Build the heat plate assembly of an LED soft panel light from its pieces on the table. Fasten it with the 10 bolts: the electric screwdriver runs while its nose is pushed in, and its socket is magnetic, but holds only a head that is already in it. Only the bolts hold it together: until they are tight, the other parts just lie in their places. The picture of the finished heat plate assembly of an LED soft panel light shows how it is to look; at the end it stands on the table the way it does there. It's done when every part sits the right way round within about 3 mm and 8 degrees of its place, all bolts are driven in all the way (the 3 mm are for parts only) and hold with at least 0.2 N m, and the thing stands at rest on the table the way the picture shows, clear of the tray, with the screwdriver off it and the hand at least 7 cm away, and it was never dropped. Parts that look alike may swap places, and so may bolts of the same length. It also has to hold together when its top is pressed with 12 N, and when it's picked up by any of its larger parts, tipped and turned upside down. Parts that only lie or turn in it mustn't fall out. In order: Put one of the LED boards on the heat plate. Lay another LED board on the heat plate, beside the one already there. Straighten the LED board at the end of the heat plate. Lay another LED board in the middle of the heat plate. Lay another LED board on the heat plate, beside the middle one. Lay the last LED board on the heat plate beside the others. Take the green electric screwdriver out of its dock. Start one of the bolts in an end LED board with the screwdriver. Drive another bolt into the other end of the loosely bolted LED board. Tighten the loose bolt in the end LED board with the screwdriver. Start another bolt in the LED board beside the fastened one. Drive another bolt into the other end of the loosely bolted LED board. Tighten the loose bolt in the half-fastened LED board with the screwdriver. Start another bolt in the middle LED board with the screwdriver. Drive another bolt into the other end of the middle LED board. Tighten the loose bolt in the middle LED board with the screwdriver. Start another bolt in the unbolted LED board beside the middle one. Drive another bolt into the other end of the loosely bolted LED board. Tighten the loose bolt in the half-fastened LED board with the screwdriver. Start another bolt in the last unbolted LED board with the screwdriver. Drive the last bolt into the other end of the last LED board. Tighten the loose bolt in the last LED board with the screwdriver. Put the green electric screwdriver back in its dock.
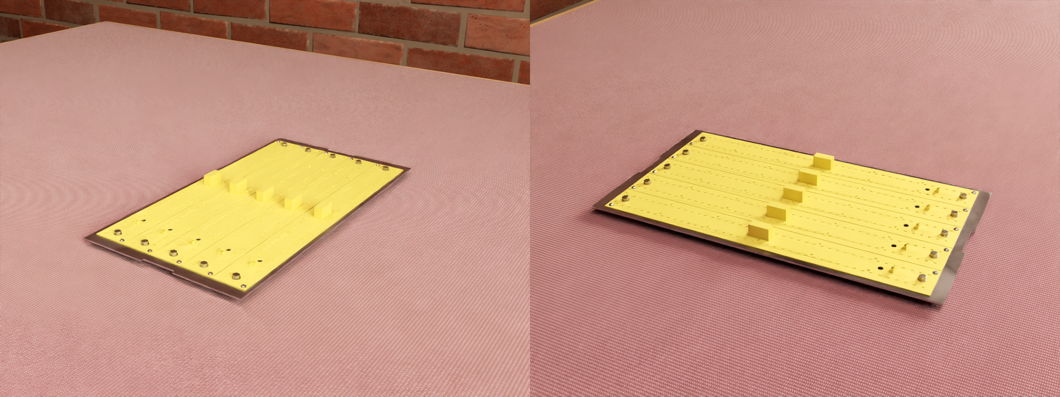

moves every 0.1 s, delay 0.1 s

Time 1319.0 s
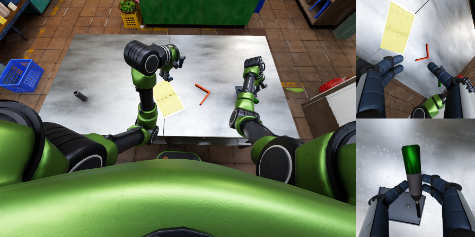C570 R622687360504591458405491470023t500479645i512518645m488519646e574636296 L496614348514593535571466561050t500534645i512467646m488467646e461647285

R497487497501501501500
R491484493504502504500
R481489487509504508500
R472497481512506511500
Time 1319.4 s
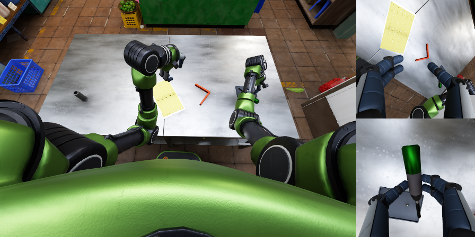C570 R620684359502592460405489471023t500479645i512518646m488519646e574637295 L496614348514593535571466561050t500534645i512467646m488467646e461647284

R465503478514508514500
R462504478514510516500
R460504478513510517500
R459503478512511518500
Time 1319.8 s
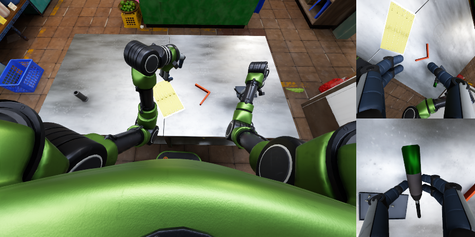C570 R609685353483596476405478478023t500479645i512518646m488519646e571644284 L496614348515593535571466561050t500534645i512467646m488467646e461647285

R457503479511511518500
R455503480510512518500
R453502482509512519500
R452501482508512519500
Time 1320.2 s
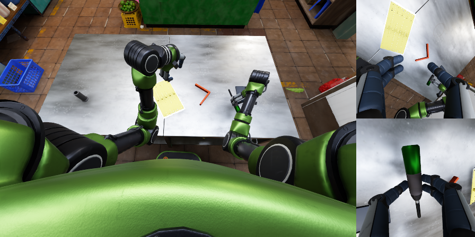C570 R594686346462592493409461486023t500479645i512518646m488519646e568650272 L496614348514593535571466561050t500534645i512467646m488467646e461647285

R451499483507513520500
R451499483505513520500
R451498484504513520500
R452497485502513520500
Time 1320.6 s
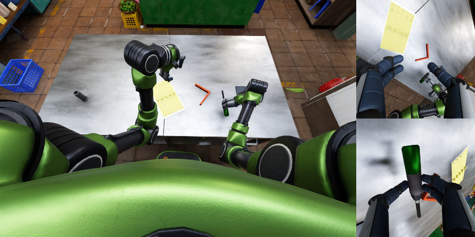C569 R577686341442581507418442495023t500479645i512518646m488519646e563653260 L496614348514593535571466561050t500534645i512467646m488467646e461647285

R452496486501513520500
R453496487500514521500
R453495487499513521500
R453493486498513521500
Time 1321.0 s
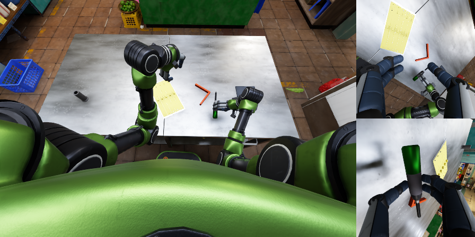C569 R560685337427566518434425506023t500478645i512518645m488519646e559655250 L496614348515593535571466561050t500534645i512467646m488467646e461647285

R452492486497513520500
R453490486496513520500
R455489488494513520500
R458487490493512520500
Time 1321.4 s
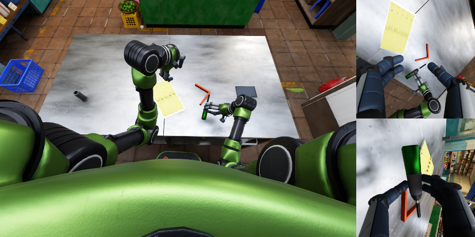C569 R546683333418550527452414517023t500478645i512518645m488519646e555655240 L496614348514593535571466561050t500534645i512467646m488467646e461647285

R459486492492511520500
R460485493492511519500
R461485494491511519500i500483493
R462485495489510519500
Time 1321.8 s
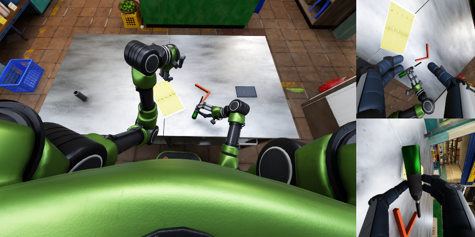C569 R530677330412532537479407531023t500478645i512518645m488519646e553655233 L496614348515593535571466561050t500534645i512467646m488467646e461647285

R463487495488510519500
R465487496488509518500
R467487496487509518500
R470486497486508518500
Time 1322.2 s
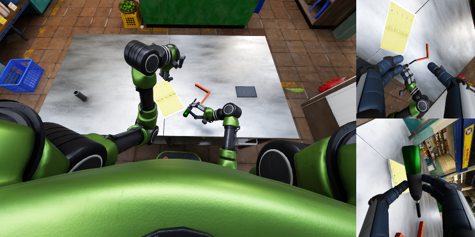C569 R517672329412518544504411545023t500478645i512518645m488519646e553654228 L496614348515593535571466561050t500534645i512467646m488467646e461647285

R471487498485507518500
R473488499485507517500
R474489499484506517500
R475490500484506516500
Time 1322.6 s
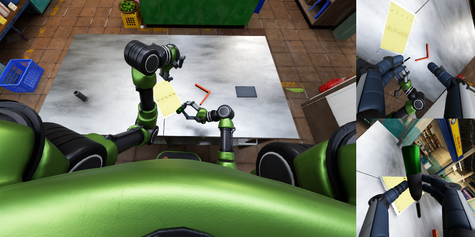C569 R508668329413509549526423559023t500479645i512518645m488519646e555654226 L496614348515593535571466561050t500534645i512467646m488467646e461647285

R476491501483505516500
R478493502483504516500
R480494502482503515500
R481495502482502515500
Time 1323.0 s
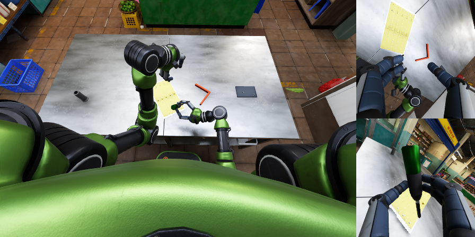C569 R500665329415503553542443570023t500479645i512518645m488519646e556654226 L496614348515593535571466561050t500534645i512467646m488467646e461647285

R481496504482502515500
R482498506482501515500
R482500507481501514500
R483502506481500513500
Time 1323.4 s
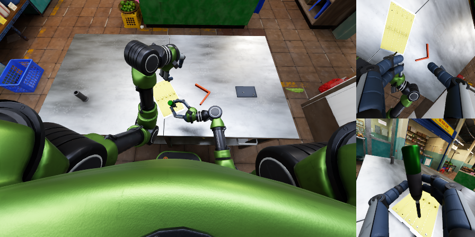C569 R493664331416500555552468579023t500479645i512518645m488519646e557654228 L496614348515593535571466561050t500534645i512467646m488467646e461647285

R483503506483500512500
R486504505485499511500
R488507504487499509500
R492510503490499506500
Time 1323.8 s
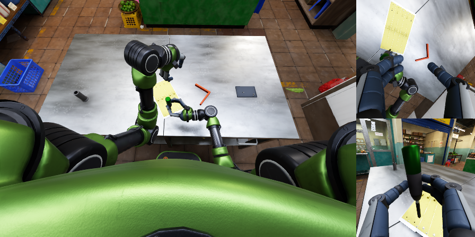C569 R488666333416500555554492584023t500479645i512518645m488519646e557655232 L496614348515593535571466561050t500534645i512467646m488467646e461647285

R496513501494499504500
R499513499
R500508499
hold
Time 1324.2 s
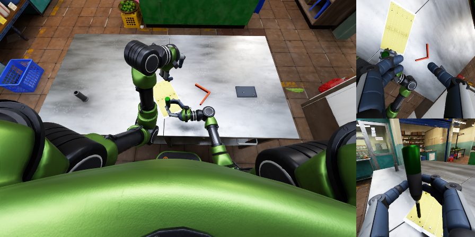C569 R486670334416500554554501584023t500479645i512518645m488519646e557655235 L496614348515593535571466561050t500534645i512467646m488467646e461647285

hold
hold
hold
hold
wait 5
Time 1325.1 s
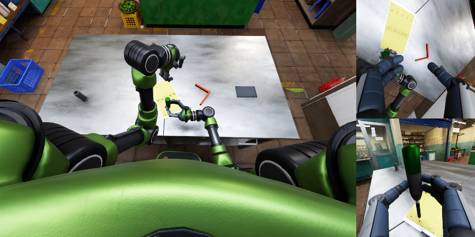C569 R486671334416500554554501584023t500479645i512518645m488519646e557655235 L496614348515593535571466561050t500534645i512467646m488467646e461647285

hold
hold
hold
hold
Ri500483494
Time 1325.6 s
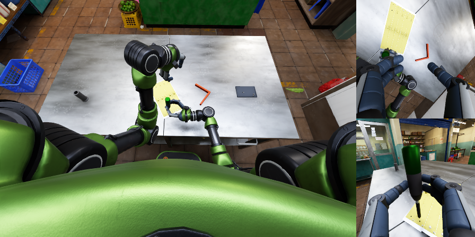C569 R486671334416500554554501584023t500479645i512518645m488519646e557655235 L496614348515593535571466561050t500534645i512467646m488467646e461647285

Rm500483494
hold
hold
hold
hold
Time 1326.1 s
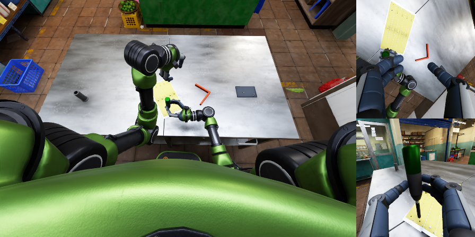C569 R486671334416500554554501584023t500479645i512519646m488519646e557655235 L496614348515593535571466561050t500534645i512467646m488467646e461647285

hold
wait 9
R500500499
R501501498
R501502497
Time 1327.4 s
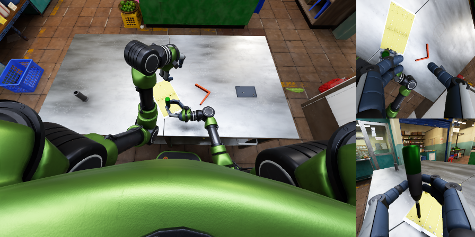C569 R486671334416500554554501584023t500479645i512519646m488519646e557655235 L496614348515593535571466561050t500534645i512467646m488467646e461647285

R501502497
R501503498
hold
R500502499
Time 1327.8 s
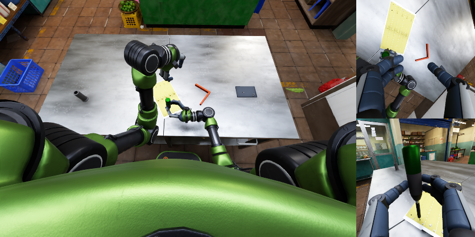C569 R487672334416500554554501584023t500479645i512519646m488519646e557655235 L496614348515593535571466561050t500534645i512467646m488467646e461647285

R500502499
hold
R499501500
hold
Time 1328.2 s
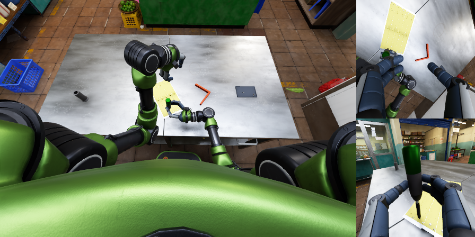C569 R487673334416500554554501584023t500479645i512519646m488519646e557655235 L496614348515593535571466561050t500534645i512467646m488467646e461647285

R500500500
hold
hold
R500500499
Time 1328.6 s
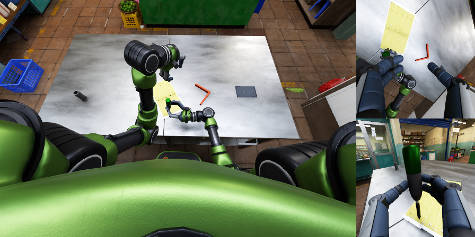C569 R487673334416500554554501584023t500479645i512519646m488519646e557655235 L496614348515593535571466561050t500534645i512467646m488467646e461647285

R499501499
R499502499
R500499499
R500499499
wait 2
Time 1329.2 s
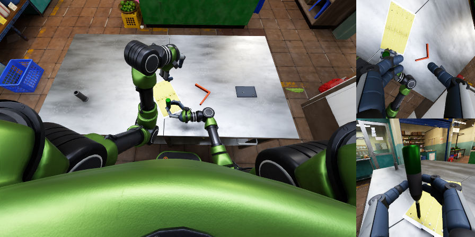C569 R487673334416499554554501584023t500479645i512519646m488519646e557655236 L496614348515593535571466561050t500534645i512467646m488467646e461647285

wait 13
Rm500483493
hold
hold
hold
hold
hold
hold
hold
hold
hold
hold
hold
hold
R500497499
hold
hold
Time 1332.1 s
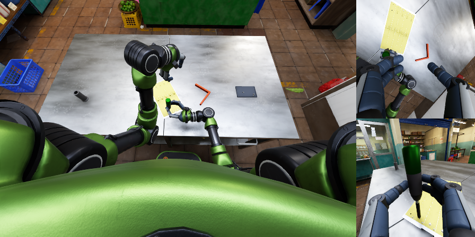C569 R487673334416500554554501584023t500479645i512519646m488519646e557655235 L496614348515593535571466561050t500534645i512467646m488467646e461647285

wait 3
R499500499
hold
hold
R500500499
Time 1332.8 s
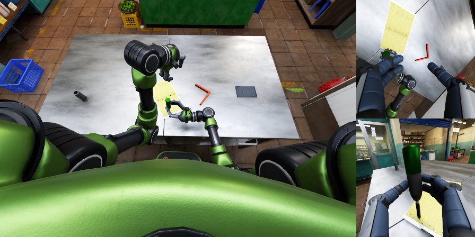C569 R487673334416500554554501584023t500479645i512519646m488519646e557655235 L496614348515593535571466561050t500534645i512467646m488467646e461647285

hold
R500501499
hold
R500501500
R500499499
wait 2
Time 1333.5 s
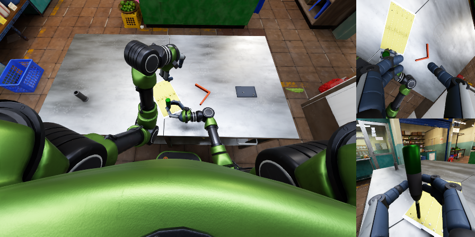C569 R487673334416500554554501584023t500479645i512519646m488519646e557655236 L496614348515593535571466561050t500534645i512467646m488467646e461647285

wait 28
R500498500
hold
R500497499
hold
hold
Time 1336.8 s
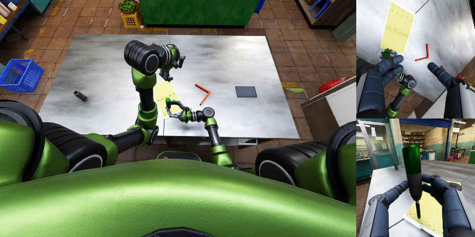C569 R487673334416500554554501584023t500479645i512519646m488519646e557655235 L496614348515593535571466561050t500534645i512467646m488467646e461647285

hold
R500500499
hold
R500501499
hold
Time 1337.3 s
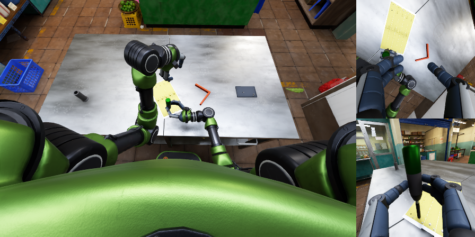C569 R487673334416500554554501584023t500479645i512519646m488519646e557655235 L496614348515593535571466561050t500534645i512467646m488467646e461647285

R500501499
hold
hold
hold
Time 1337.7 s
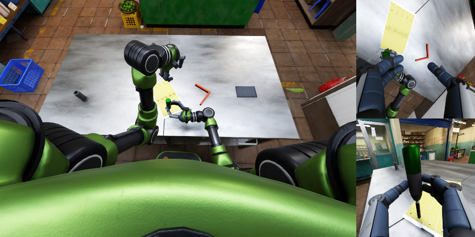C569 R487673334416500554554501584023t500479645i512519646m488519646e557655235 L496614348515593535571466561050t500534645i512467646m488467646e461647285

R500500500
R500501500
R500502499
R500502498
R500502499
R500502499
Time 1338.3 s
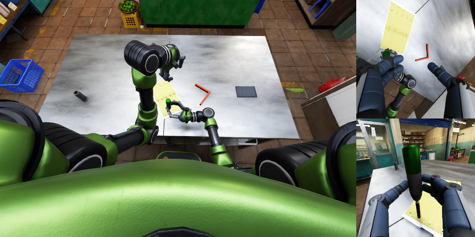C569 R487674334416500554554501584023t500479645i512519646m488519646e557655236 L496614348515593535571466561050t500534645i512467646m488467646e461647285

R500499499
hold
hold
hold
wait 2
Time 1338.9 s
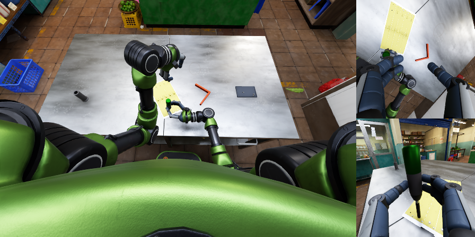C569 R487674334416500554554501584023t500479645i512519646m488519646e557655236 L496614348515593535571466561050t500534645i512467646m488467646e461647285

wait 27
R500501500
R500502500
R500504500
R500505499
hold
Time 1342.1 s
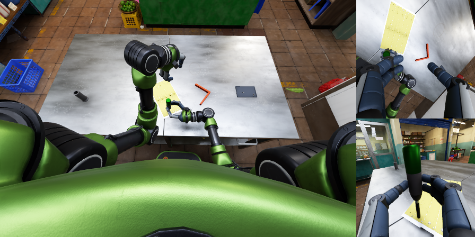C569 R487674334416499554554501584023t500479645i512519646m488519646e557655236 L496614348515593535571466561050t500534645i512467646m488467646e461647285

R500504499
hold
R499503498
hold
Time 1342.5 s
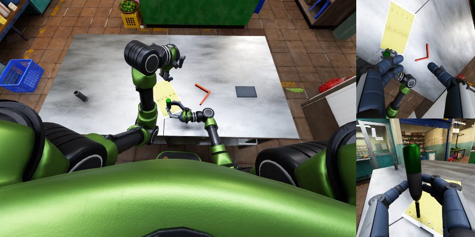C569 R487675334416499554554501584023t500479645i512519646m488519646e557655237 L496614348515593535571466561050t500534645i512467646m488467646e461647285

hold
hold
R500503499
hold
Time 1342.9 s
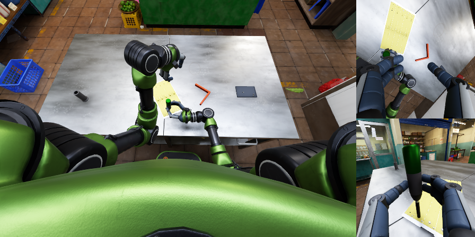C569 R487675334416499554554501584023t500479645i512519646m488519646e557655236 L496614348515593535571466561050t500534645i512467646m488467646e461647285

R499503499
hold
hold
R500503498
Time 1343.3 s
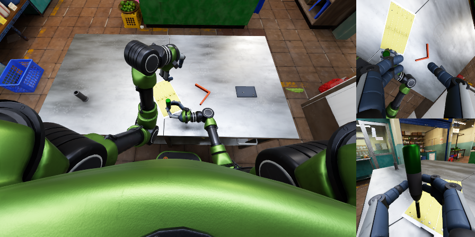C569 R487675334416499554554501584023t500479645i512519646m488519646e557655237 L496614348515593535571466561050t500534645i512467646m488467646e461647285

hold
R500501498
R500499498
R500498498
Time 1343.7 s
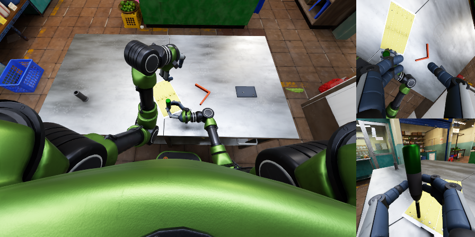C569 R487675334416499554554501584023t500479645i512519646m488519646e557655237 L496614348515593535571466561050t500534645i512467646m488467646e461647285

R500498498
hold
R500499499
hold
hold
hold
R500499499
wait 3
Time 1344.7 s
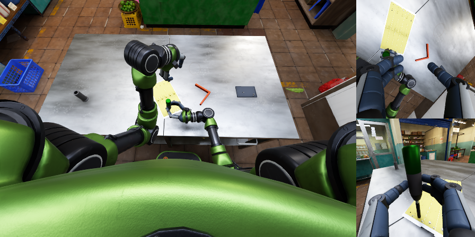C569 R487674334416500554554501584023t500479645i512519646m488519646e557655236 L496614348515593535571466561050t500534645i512467646m488467646e461647285

hold
hold
hold
hold
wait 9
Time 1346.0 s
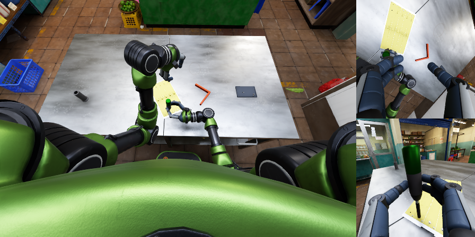C569 R487675334416500554554501584023t500479645i512519646m488519646e557655236 L496614348515593535571466561050t500534645i512467646m488467646e461647285

hold
hold
hold
hold
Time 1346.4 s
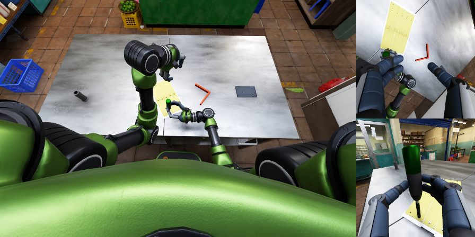C569 R487675334416500554554501584023t500479645i512519646m488519646e557655236 L496614348515593535571466561050t500534645i512467646m488467646e461647285

hold
hold
hold
hold
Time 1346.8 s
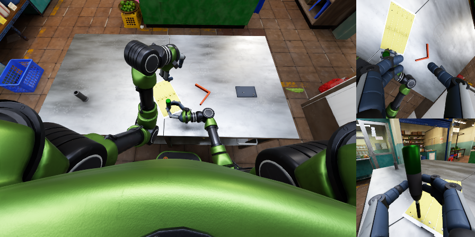C569 R487675334416500554554501584023t500479645i512519646m488519646e557655236 L496614348515593535571466561050t500534645i512467646m488467646e461647285

hold
R503499503496500502500
R507500510490500506500
R511501517484500510500
R512503520481500512500
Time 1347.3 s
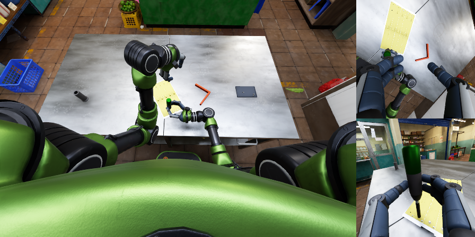C569 R488675335416500554554506584023t500479645i512519646m488519646e557655237 L496614348515593535571466561050t500534645i512467646m488467646e461647285

R512504521480500513500
R512504520481500513500
R510503516485501510500m500484494
R506501510491501506500
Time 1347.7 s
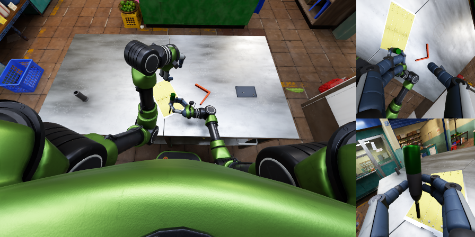C569 R492676342416500554551532580023t500478645i512519646m488519646e556655244 L496614348515593535571466561050t500534645i512467646m488467646e461647285

R504497505
R503494503
R502493502
R501495501
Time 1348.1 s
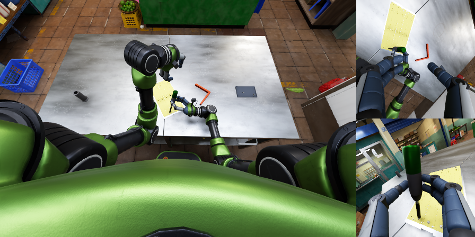C570 R494676345416500554549541577023t500479645i512519646m488519646e555655247 L496614348515593535571466561050t500534645i512467646m488467646e461647285

hold
R500498500
hold
hold
hold
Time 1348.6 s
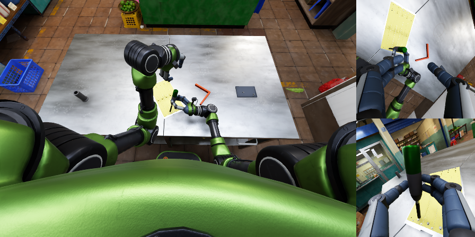C569 R494675346416500554549541577023t500479645i512519646m488519646e555655247 L496614348515593535571466561050t500534645i512467646m488467646e461647285

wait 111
R503493499
R509486500500502499500
R523482502501507498500
R538483505501512496500
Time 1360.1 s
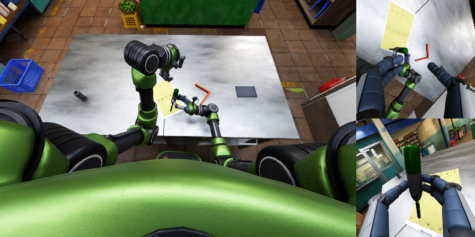C569 R496672346417500555551541576023t500479645i512519646m488519646e556655246 L496614348515593535571466561050t500534645i512467646m488467646e461647285

R551487507501515495500
R558490510502517495500
R560491511502518495500
R560490511502519495500
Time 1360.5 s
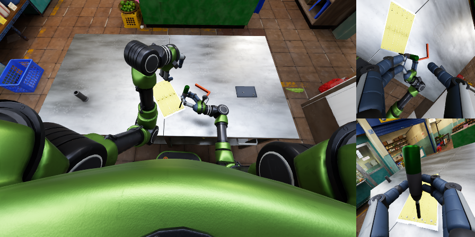C569 R513668349427504569565537567023t500479645i512519646m488519646e556655239 L496614348515593535571466561050t500534645i512467646m488467646e461647285

R559489510501519494500
R559489508501519494500
R559490509502519494500
R559491511502519494500
